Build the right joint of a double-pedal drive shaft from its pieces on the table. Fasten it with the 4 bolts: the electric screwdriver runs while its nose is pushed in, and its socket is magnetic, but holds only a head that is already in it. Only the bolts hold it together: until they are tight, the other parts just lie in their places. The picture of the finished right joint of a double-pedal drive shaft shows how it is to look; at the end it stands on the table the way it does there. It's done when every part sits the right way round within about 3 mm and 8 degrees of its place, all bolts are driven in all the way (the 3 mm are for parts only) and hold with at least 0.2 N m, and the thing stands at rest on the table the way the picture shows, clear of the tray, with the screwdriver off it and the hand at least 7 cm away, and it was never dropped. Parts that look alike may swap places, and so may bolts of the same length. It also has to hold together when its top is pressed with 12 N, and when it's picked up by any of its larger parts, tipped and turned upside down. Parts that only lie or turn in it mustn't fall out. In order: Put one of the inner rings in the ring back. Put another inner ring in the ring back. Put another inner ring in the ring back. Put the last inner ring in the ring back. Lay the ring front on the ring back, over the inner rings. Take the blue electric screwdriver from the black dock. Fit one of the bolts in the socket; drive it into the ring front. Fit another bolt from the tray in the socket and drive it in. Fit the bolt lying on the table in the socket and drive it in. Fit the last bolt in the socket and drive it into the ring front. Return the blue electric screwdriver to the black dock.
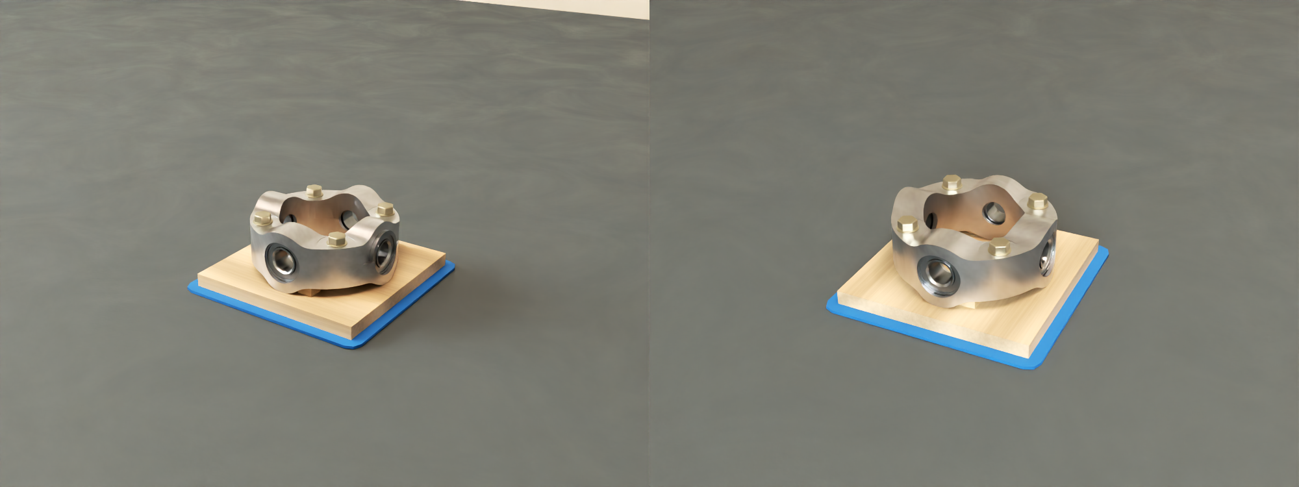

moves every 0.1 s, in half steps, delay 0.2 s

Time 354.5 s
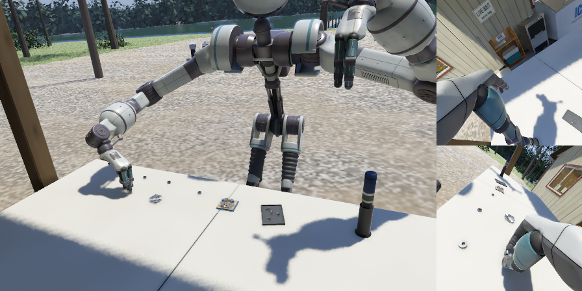C523 R386662542505600494570492429005t521539654i524575655m509554593e399590663 L577541452501600500545499589119t521514652i530370654m506370654e672562496

Rt500506500i501494500
Rt500506500i501494500
Rt500506500
Rt500504498i500496498
Rt500507497i501492497m500500497
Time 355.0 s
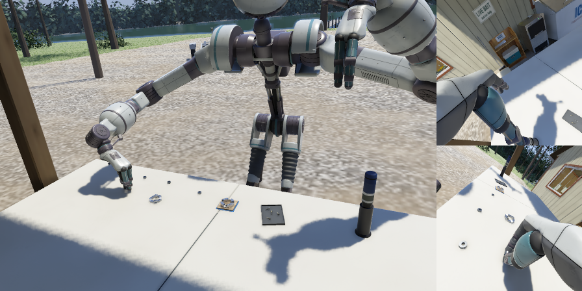C523 R386662542505600494570492429000t521545654i525569656m509554593e399590663 L577541452501600500545499589119t521514652i530370654m506370654e672562496

Rt501508496i502490496m500499496
Ri501491497
Rt501509498m500500496
Rm500500496
Rm500500496
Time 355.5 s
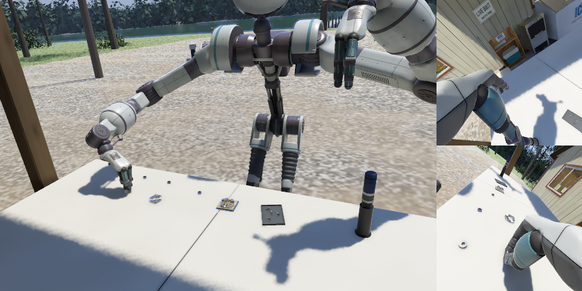C523 R386662542505600494570492429000t521545653i525568655m509554588e399590663 L577541452501600500545499589119t521514652i530370654m506370654e672562496

Rm500500496
Rt502509497m500500496
Rm500500496
Rm500500497
Rm500501497
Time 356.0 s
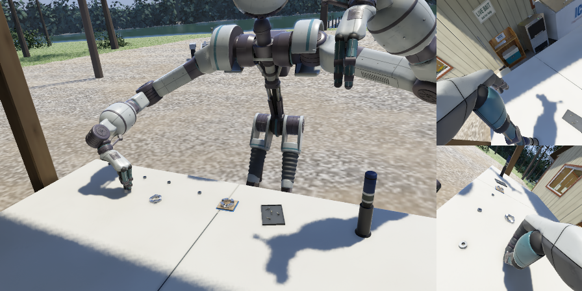C523 R386662542505600494570492429000t521546653i525568655m509554582e399590663 L577541452501600500545499589119t521514652i530370654m506370654e672562496

hold
Rm500502498
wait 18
R502492500500498500500
R502472498
R509448495500498498500
